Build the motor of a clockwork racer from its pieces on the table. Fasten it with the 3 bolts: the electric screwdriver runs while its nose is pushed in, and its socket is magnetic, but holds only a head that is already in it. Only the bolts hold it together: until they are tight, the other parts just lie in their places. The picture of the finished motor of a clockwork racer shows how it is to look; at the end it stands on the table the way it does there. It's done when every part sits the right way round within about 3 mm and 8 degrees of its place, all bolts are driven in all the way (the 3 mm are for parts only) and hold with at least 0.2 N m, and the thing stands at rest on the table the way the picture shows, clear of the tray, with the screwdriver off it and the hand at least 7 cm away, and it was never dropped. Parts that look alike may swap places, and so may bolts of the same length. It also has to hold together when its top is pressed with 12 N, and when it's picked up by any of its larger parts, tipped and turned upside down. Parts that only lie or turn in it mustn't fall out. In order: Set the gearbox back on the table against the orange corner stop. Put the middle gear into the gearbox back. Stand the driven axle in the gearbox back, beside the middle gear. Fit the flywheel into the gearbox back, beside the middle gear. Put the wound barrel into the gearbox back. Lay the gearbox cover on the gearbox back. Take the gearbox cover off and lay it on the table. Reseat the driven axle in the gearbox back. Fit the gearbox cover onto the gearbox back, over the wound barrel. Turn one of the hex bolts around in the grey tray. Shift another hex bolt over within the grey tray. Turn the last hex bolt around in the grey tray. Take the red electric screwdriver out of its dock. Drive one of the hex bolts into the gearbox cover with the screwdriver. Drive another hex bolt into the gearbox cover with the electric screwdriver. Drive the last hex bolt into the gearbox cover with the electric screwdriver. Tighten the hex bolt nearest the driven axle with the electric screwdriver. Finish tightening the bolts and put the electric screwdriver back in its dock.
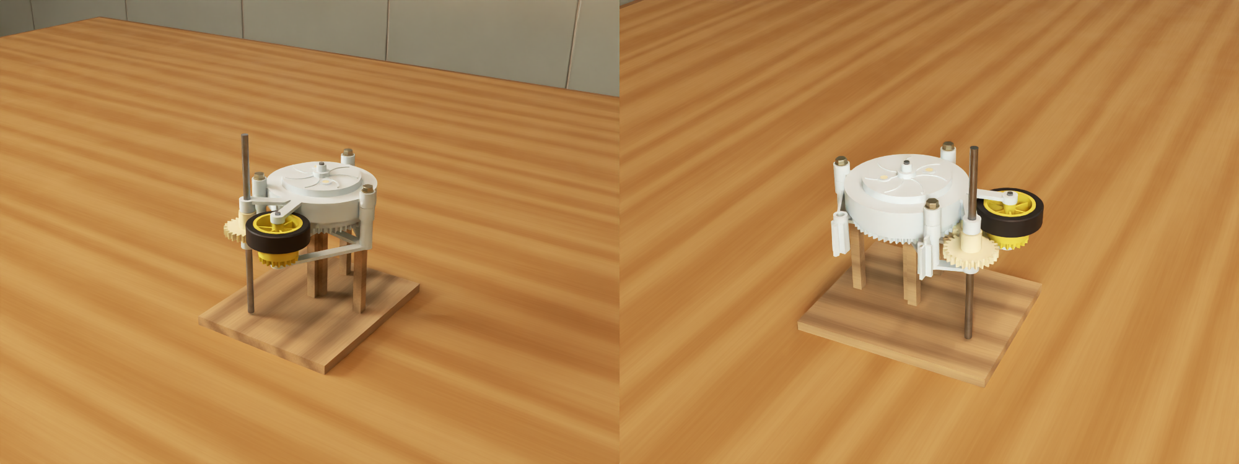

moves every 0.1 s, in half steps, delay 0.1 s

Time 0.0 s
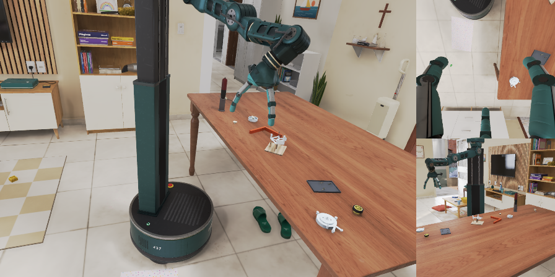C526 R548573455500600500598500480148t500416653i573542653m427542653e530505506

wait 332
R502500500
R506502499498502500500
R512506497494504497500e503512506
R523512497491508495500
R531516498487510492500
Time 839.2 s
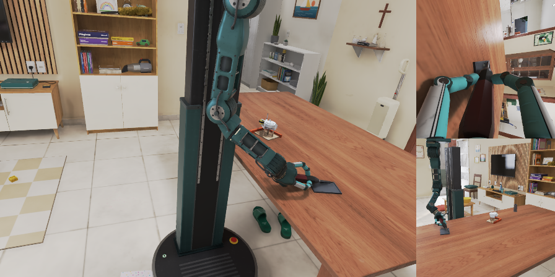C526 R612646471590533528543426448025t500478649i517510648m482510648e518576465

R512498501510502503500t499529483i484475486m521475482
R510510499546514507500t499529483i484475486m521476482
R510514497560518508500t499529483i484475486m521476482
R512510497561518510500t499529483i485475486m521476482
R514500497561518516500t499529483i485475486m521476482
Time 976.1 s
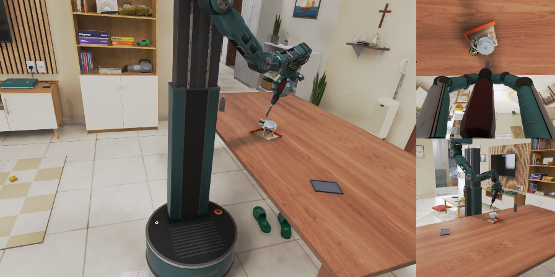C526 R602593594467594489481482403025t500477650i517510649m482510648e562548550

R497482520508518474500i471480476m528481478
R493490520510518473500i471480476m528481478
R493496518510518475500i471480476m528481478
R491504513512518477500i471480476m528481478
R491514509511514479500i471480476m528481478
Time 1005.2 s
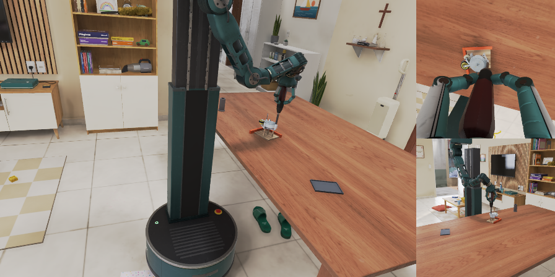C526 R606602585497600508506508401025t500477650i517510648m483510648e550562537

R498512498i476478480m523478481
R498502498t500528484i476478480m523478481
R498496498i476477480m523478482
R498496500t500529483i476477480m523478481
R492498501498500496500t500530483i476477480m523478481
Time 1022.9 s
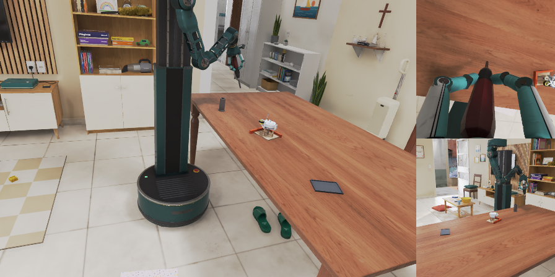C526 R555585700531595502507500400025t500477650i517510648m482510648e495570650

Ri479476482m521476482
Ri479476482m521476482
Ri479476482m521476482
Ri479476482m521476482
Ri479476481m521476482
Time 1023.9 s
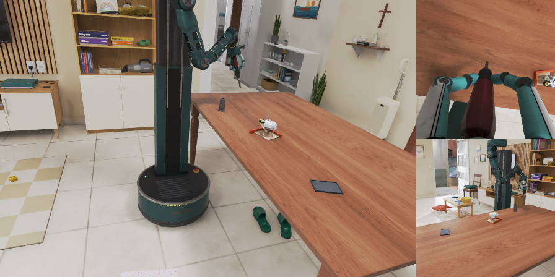C526 R556585699530595503508500400025t500477650i517510649m482510648e495570650

Ri479476481m521476482
R496498498500502502500i479476481m521476482
R490500493502508504500i479476482m521476482
R483502489503514508500i479476482m521476482
R477506484505520512500i479476482m520476482
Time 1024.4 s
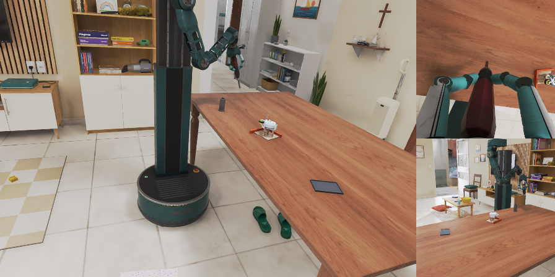C526 R555586699529596502505501400025t500477650i517510649m482510648e495570650

R471510480505524514500i479476481m520476482
R470512476505526516500i479476481m520476482
R470512474507528517500i479476482m520476482
R468512474507528517500i479476482m520476482
R468512472505526516500i479476482m520476482
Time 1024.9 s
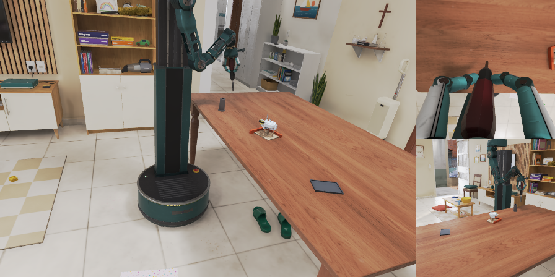C526 R547589693516599502482505402025t500477650i517510649m482510648e490572646

R470512472505526516500i479476482m520476482
R472514474505524514500i479476482m520476482
R475518478505520512500i479476481m520476482
R483520483503514510500i479476481m520476482
R491522489502508506500i479476481m520476482
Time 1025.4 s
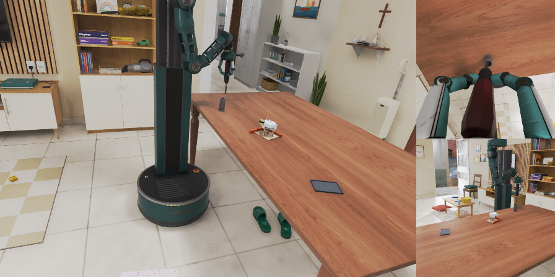C526 R539593686503600505459506409025t500477650i517510649m482510648e483575640

R496518496i479476482m520476482
Ri479476482m520476482
Ri479476482m520476482
Ri479476481m520476482
Ri479476481m520476482
R498498500i479476481m520476482
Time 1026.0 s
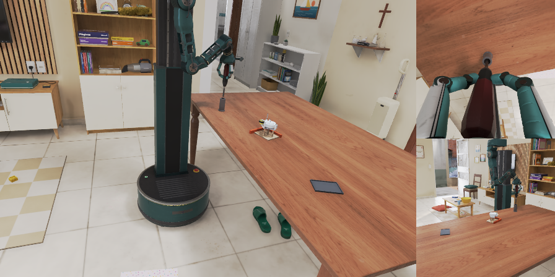C526 R538597685500600506455505411025t500477650i517510649m482510648e480576638

Ri479476482m520476482
Ri479476482m520476482
Ri479476481m520476482
Ri479476481m520476482
Ri479476481m520476482
Ri479476482m520476482
Ri479476482m520476482
Ri479476481m520476482
Ri479476481m520476482
Ri479476481m520476482
Ri480476481m520476482
Ri480476481m520476482
Ri480476482m520476482
Ri480476482m520476482
Ri480476482m520476482
Ri480476482m520476482
Ri480476482m520476482
Ri480476482m520476482
Ri480476482m520476482
Ri480476482m520476482
Ri480476482m520476482
Ri480476482m520476482
Ri480475482m520476482
Ri480475482m520476482
Ri480475482m520476482
Ri480475482m520476482
Ri480475482m520476482
Ri480475482m520476482
R500498500i480475481m520476482
R500512500i480475481m520476482
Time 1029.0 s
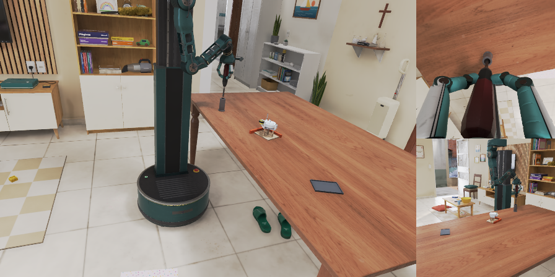C526 R537597685500600506456505411025t500477650i517510649m482510648e480576638

R502532502500500502500i480475482m520476482
R500548500i480475482m520476482
R500556500i480475482m520476482
R498558500i480475481m520476482
R498556500i480475481m520476482
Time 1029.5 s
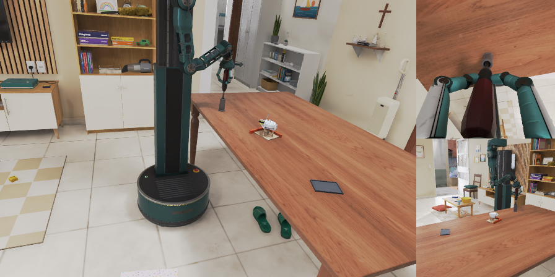C526 R538607685499600506455505411025t500477650i517510649m482510648e477576637

R498542498i480475481m520476482
R500530498i480475482m520476482
R500518500i480475482m520476482
R500512500i480475482m520476482
R500508500i480475481m520476482
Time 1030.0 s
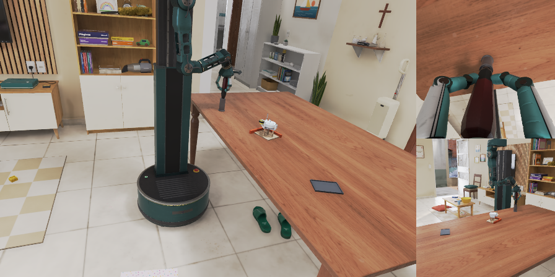C526 R538619685499600506455505411025t500477650i517510649m482510648e474576635

R498508500i480475482m520476482
R500506500t500531482i480475482m520476482
Ri480475482m519476483
Rt500530482i480475481m519476482
R500498500i480475481m519476482
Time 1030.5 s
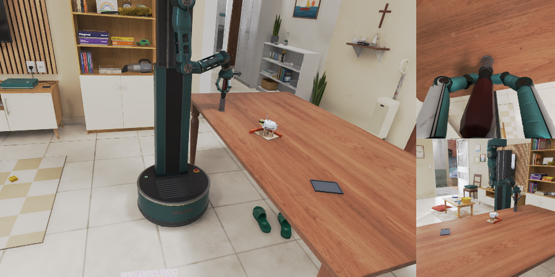C526 R537621685499600506455505411025t500477650i517510649m482510648e473577635

Ri480475481m519476482
R500500500t500524488i481483487m518484488
Rt500508497i494493497m506493497
Rt500499500i501500500m500500501
Rt500499500m499501500
Rt500499500i501501500m499501500
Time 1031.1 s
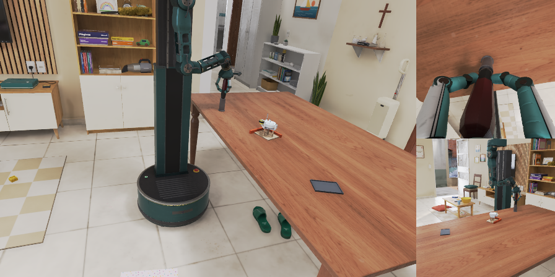C526 R537621685499600506455505411028t500474651i518510649m481511649e473577634

Rt500499500i502501500m498501500
Rt500494500i507504501m494503501
Rt500487501i514508502m487507503
Rt500489501i513507502m488507503
Rt500493501i509505502
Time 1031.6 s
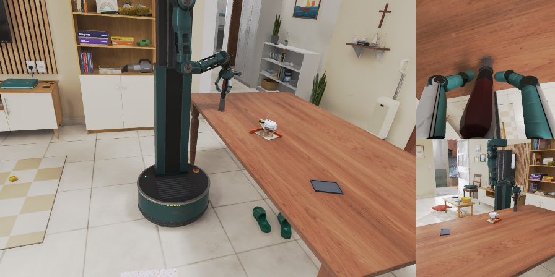C526 R537621685499600506455505411048t500465651i527516651m473516650e473577634

Rt500498501m496503501
Ri502501501
R500496500
R500480500
R500460500
R500438500
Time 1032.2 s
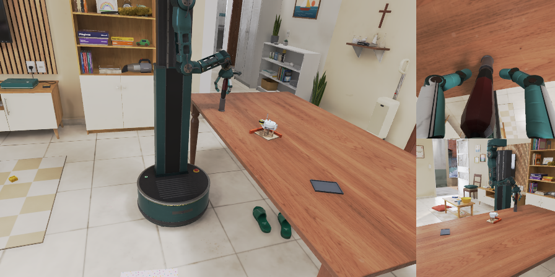C526 R537619685499600506456505411060t500461652i533519652m467519652e473577635

R502424500
R500418500
R500418498
R500426500
R500440500
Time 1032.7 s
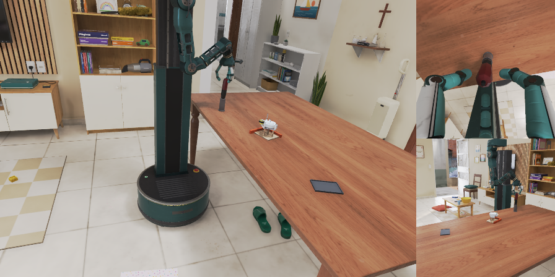C526 R537599685500600506456505411060t500461652i533519652m467519652e480576638

R500456500
R500472500
R500486500
hold
hold
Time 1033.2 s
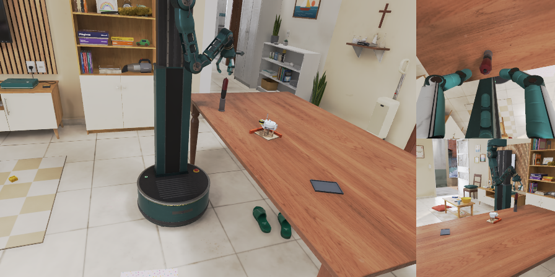C526 R537588685499600506455505411060t500461652i533519652m467519652e485574641

hold
hold
hold
hold
hold
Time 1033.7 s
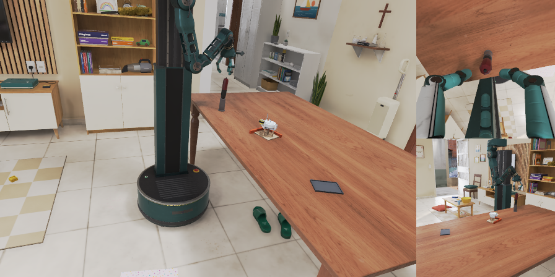C526 R537588685499600506455505411060t500461652i533519652m467519652e486574641

hold
hold
hold
hold
hold
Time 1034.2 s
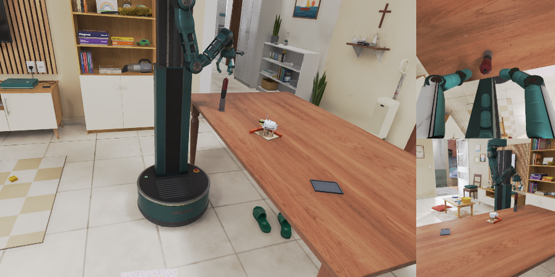C526 R537588685499600506455505411060t500461652i533519652m467519652e486574641

done
